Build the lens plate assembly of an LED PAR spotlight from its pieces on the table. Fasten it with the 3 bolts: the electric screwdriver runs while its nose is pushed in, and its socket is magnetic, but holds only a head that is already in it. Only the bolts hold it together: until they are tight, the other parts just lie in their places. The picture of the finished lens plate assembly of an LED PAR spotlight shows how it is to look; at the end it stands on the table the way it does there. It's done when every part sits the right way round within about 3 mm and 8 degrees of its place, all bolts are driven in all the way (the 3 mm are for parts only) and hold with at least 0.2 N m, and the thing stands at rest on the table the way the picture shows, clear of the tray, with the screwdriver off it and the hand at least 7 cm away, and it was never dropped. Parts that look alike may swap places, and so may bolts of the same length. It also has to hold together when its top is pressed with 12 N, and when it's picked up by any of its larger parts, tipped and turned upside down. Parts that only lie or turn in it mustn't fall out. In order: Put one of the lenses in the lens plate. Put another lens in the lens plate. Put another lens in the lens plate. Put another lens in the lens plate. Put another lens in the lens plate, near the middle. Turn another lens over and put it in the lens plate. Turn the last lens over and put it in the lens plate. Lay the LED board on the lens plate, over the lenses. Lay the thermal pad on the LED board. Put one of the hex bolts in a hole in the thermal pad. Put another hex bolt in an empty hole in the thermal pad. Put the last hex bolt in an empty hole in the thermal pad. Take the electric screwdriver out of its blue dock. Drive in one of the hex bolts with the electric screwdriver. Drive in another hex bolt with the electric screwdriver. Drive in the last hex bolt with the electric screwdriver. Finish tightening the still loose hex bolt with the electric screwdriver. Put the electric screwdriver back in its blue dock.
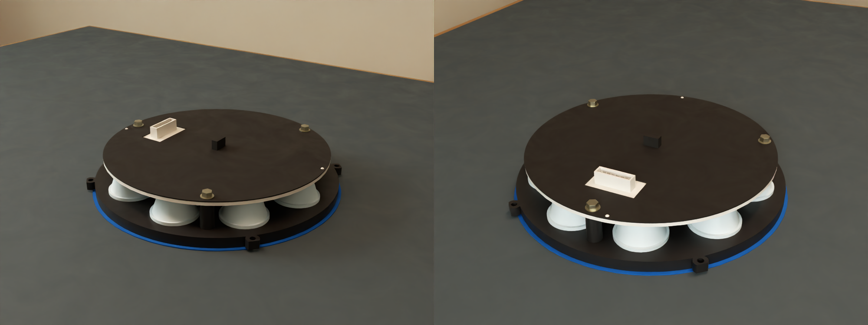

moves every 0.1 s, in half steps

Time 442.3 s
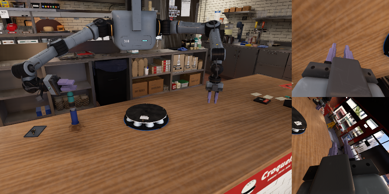C522 R411562451600497492494407463023e364527522 L601609503497600494403499524028e611501571

R451514491525522499500
R450514490527524497500
R447516493527524497500
R445520495527524497500e479542556
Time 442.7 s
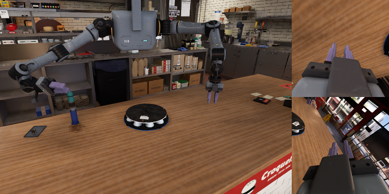C522 R399566450596500472484418445023e359536533 L601609504497600494403499524028e611501571

R445522495527524497500
R443524500528524499500e477532561
R443524503528524499500e476524565
R442526507527524497500e477518563
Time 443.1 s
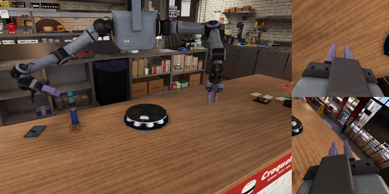C522 R387571450590507456472432432023e354543545 L601609503497600494403499524028e611502571

R442530507527524497500
R442534507528524499500
R444534508528524499500
R444536514527524497500
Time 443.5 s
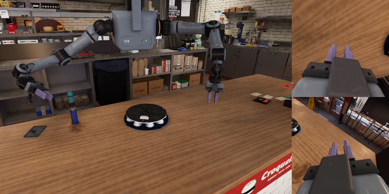C522 R374578452581517443459447426023e352546555 L601609503497600494403499524028e611501571

R443540518527524497500
R441542520528524499500
R439540520528522499500
R440544521528522499500
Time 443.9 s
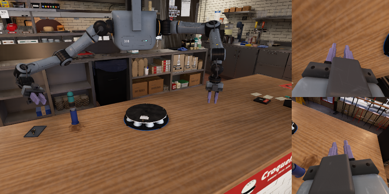C522 R361588456570529435445464425023e350549562 L601609503497600494403499524028e611501571

R439548523528524499500
R439552528528524499500
R439552531528524499500
R438554530528524499500
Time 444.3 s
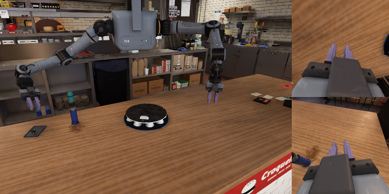C522 R347599462558542431431481430023e349549568 L601609503497600494403499524028e611501571

R438556530527524497500
R439556531527522497500
R443558530528522499500
R453558519525522499500
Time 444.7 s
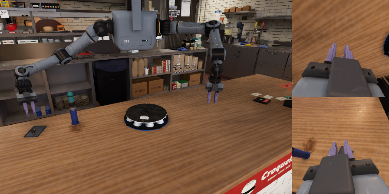C522 R336610468549554431421494439023e348547568 L601609503497600494403499524028e611501571

R466562510520516499500
R483568501510508501500
R495564493
R501550493
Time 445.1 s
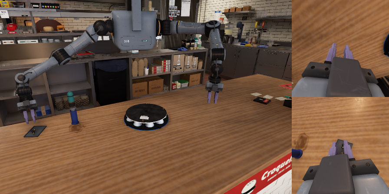C522 R332625468544560433416499445023e350546558 L602609503498600494403499524028e611501571

R501530493
R500514497
hold
hold
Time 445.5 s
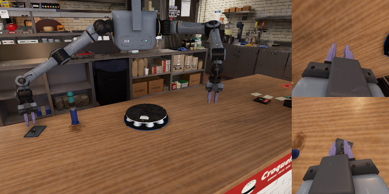C522 R332628468543560433416499445023e352545553 L601609503497600494403499524028e611501571

hold
hold
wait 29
R500502500
R504512493
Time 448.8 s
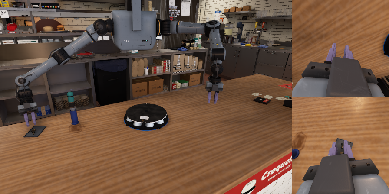C522 R332628468543560433416499445023e352545553 L601609503497600494403499524028e611501571

R505524486500498500500
R505528483
R502528489
R503526497
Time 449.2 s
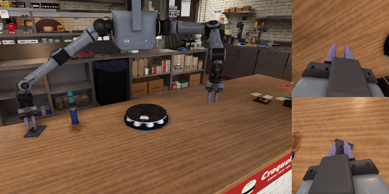C522 R333633465544560433417499444023e355545546 L602609503498600494403499524028e611501571

R501520499
R501514499
R501508499
R500506500
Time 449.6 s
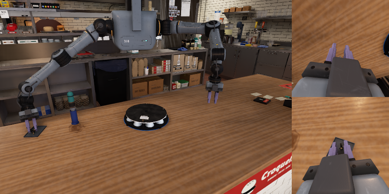C522 R333637465544560433417499444023e357546545 L601609503498600494403499524028e611501571

R500506500
R500506500
R500506500500498500500
R500504500
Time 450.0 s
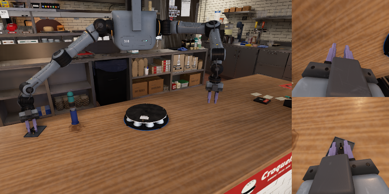C522 R333638465544560434417499444023e357546544 L601609503497600494403499524028e611501571

R500504500
hold
hold
R499500499500500500477
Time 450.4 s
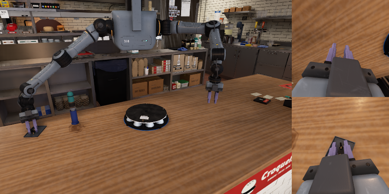C522 R333639465545560434417499444023e358547544 L601609503497600494403499524028e611501571

hold
hold
hold
hold
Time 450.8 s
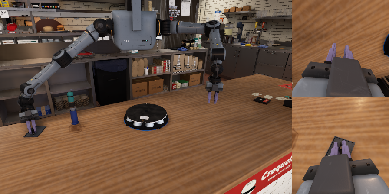C522 R333639465545560434417499444013e358547544 L601609503497600494403499524028e611501571

hold
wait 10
Re491498513
Re483496525
Re481496526
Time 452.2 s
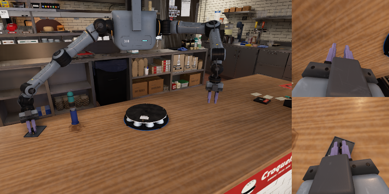C522 R333638465545560434418499443013e356546546 L601609503497600494403499524028e611501571

hold
R500492500500502500500e481490524
R500478500
R495458506
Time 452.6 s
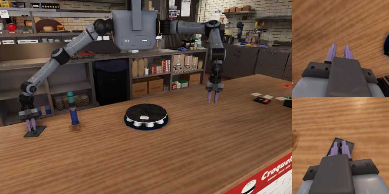C522 R333635465544560434417499444013e351544552 L602609503497600494403499524028e611501570

R492432509
R499416510500498500500
R512410505500496500500
R532416494497490503500
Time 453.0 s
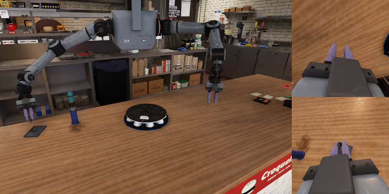C522 R333620466544561434417499444013e341533566 L601609504497600494403499524028e611501570

R554430479492478509500
R571442470489470515500
R582450466489468515500
R589454468489468515500
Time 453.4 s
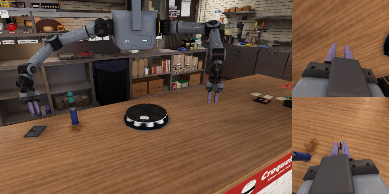C522 R350605460552561440433486427013e337523566 L601609503497600494403499524028e611501570

R591454469489468515500
R589456473491468516500
R584460479489468517500
R580464484488468516500
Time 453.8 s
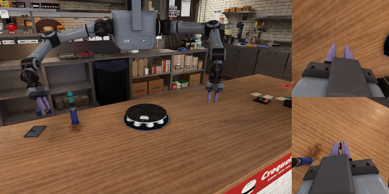C522 R369596455557564449455472415013e337517560 L601609503498600494403499524028e611501570

R581466485489468515500
R580466486491468516500
R576468491491468516500
R572472495489468515500
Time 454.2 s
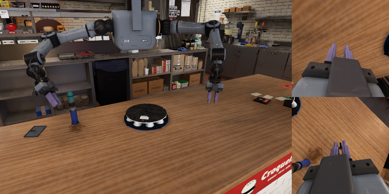C522 R387589452561567458481461410013e339518555 L601609503498600494403499524028e611501570

R572476498489468515500
R572480501491468516500
R570484504491468516500
R568486508491468516500
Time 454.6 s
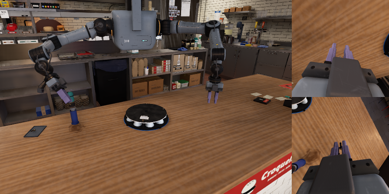C522 R402585453562572468508453412013e343522549 L601609503498600494403499524028e611501570

R568486511488468516500
R566488514488468516500
R564492515491468516500
R562494518491468516500
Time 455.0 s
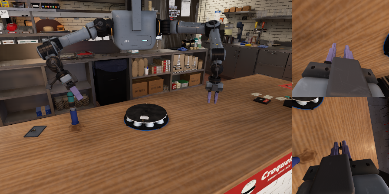C522 R414583456560576475532449420013e347525542 L601609503498600494403499524028e611501570

R561496523491468516500
R558498528491468516500
R558500531489468515500
R557502536489468515500
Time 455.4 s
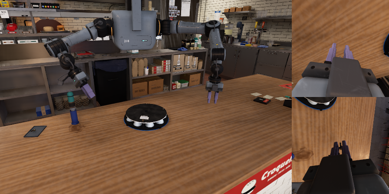C522 R429582463555582484558449437013e352528537 L601609503498600494403499524028e611501570

R554506539491468516500
R549508542491468516500
R547510546491468516500e516502479
R548512549489468517500e512490478
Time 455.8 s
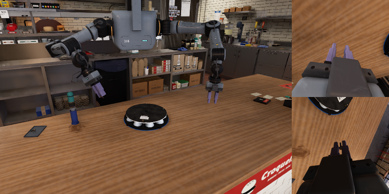C522 R440585472547588490578453458013e356529532 L601609503498600494403499524028e611501570

R546514550488468516500
R545518552489468515500e517492478
R542522558491468516500e517484475
R541522559491468516500e520482472
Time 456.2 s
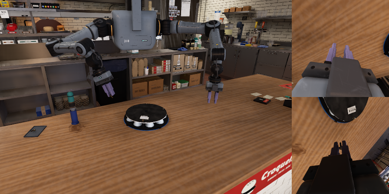C522 R449589484538592492590461482013e359527527 L601609503497600494403499524028e611501570

R540524563491468516500e523486469
R539526568489468515500e527488468
R536528571489468515500e532490467
R534530572491468516500e542492465
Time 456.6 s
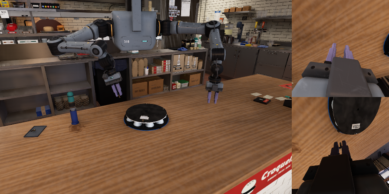C522 R457595499529596493596472508013e365524520 L601609504497600494403499524028e611502571

R535534575491468516500e552492461
R533538576489468517500e560488455
R531540579489470517500e571492454
R531542582489470515500e587492452
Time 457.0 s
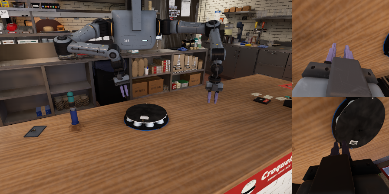C522 R464603516518598491594486532013e379522511 L601609503497600494403499524028e611501570

R530546589489468515500e608488450
R524546584491468516500e620494458
R519546569492472515500e615500472
R512550552493480510500e593510487
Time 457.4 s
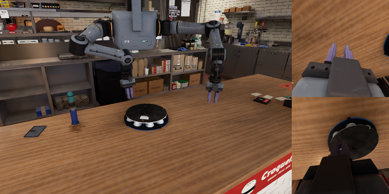C522 R469614533510599487585498553013e403521502 L602609503498600494403499524028e611502571

R507550534497490506500
R505548521
R502540510
R499526501e489528512
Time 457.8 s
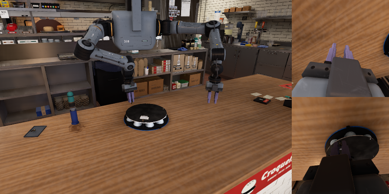C522 R470623536509599486583500555013e410527503 L601609503498600494403499524028e611502571

R499512499
hold
hold
hold
R500500500
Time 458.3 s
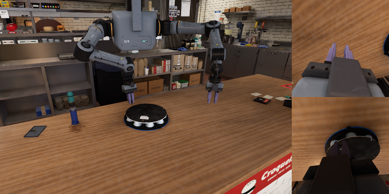C522 R470624536509599487583500555013e408529504 L601609503497600494403499524028e611502571

hold
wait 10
R503502497
R504506493
R507508493
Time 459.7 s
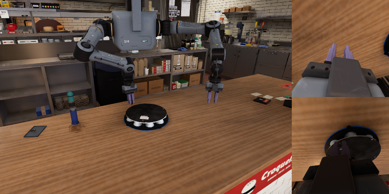C522 R470625535509599486583500555013e408529504 L601609503497600494403499524028e611502571

R507508493
R504506496
R500506497
R500504497
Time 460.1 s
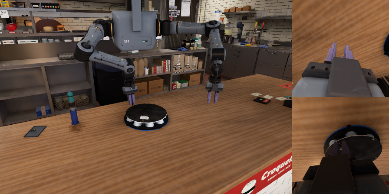C522 R471627534509599486583500555013e408530504 L601609503497600494403499524028e611502571

hold
R500502500
R500504500
R500504500
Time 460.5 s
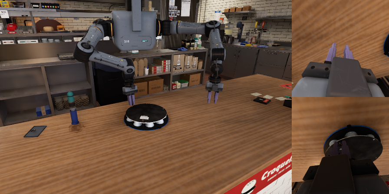C522 R471627534509599487583500555013e408530504 L601609503497600494403499524028e611502571

hold
R501502499
hold
R501502499499500499500
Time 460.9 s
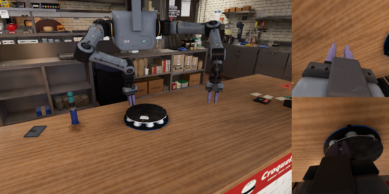C522 R471628534509599486583500555013e408531504 L601609503497600494403499524028e611502571

R500502500497500497500
R499502501493500496500
R499502501491500495500
R500502500490500493500
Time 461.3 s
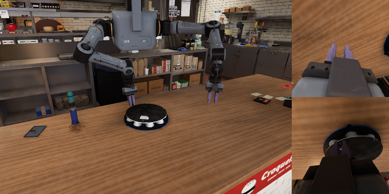C522 R471628534512597481584500555013e407532505 L601609503497600494403499524028e611502571

R500500500490500493500
R499500501490500493500
R499502501491500495500
R499504501493500496500
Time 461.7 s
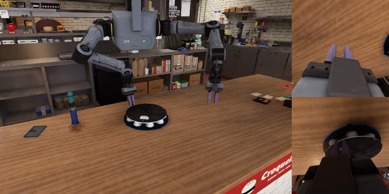C522 R471628534516595474584500555013e406533505 L601609503497600494403499524028e611502571

R499502501493500496500
R499502501496500496500
R499502501496500496500
hold
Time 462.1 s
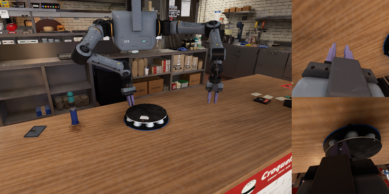C522 R471629535519594471584500555013e404534506 L601609503497600494403499524028e611502571

hold
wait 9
R500500500500500500515
R500500500500500500510
hold
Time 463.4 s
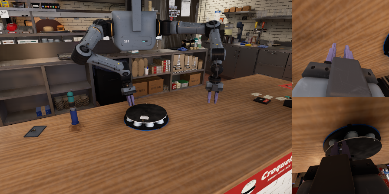C522 R471629535519594471584500555017e404534506 L601609503497600494403499524028e611502571

hold
hold
hold
hold
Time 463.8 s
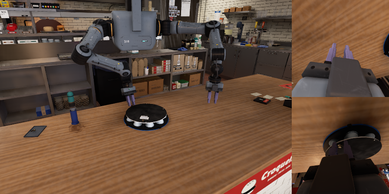C522 R471629535519594471584500555023e404534506 L601609503497600494403499524028e611502571

hold
hold
hold
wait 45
R500492500
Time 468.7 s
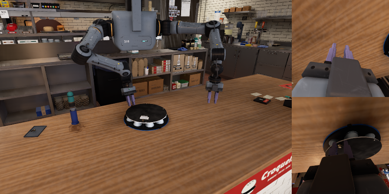C522 R471629535519594471584500555023e404534506 L601609503497600494403499524028e611502571

R500482500
R500470500
R500462500
R500450500
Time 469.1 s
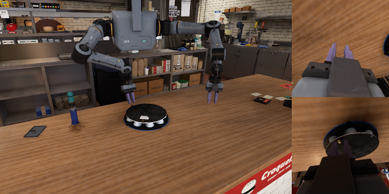C522 R471623535519594471584500555023e404532505 L601609503497600494403499524028e611502571

R500442503e533464484
R501452501e540454480
R501468499
R497486500e518482492
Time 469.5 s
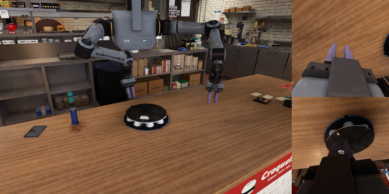C522 R471613535520594471584500555023e410525502 L602609503498600494403499524028e611501570

R499496501
hold
hold
hold
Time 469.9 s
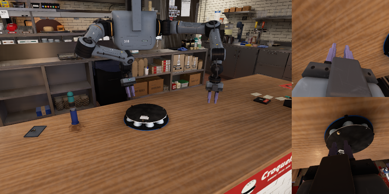C522 R471612535519594471584500555023e412524502 L602609503498600494403499524028e611502571

B502501498
B508504492
B518509482
B530514472
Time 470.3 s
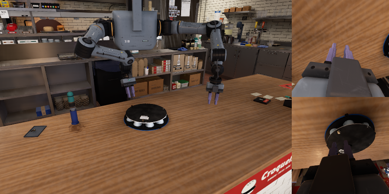C522 R471612533518594470585500553023e412524500 L601609498497600494404499526028e613502564

B540519463
B548522455
B553524449
B557525446
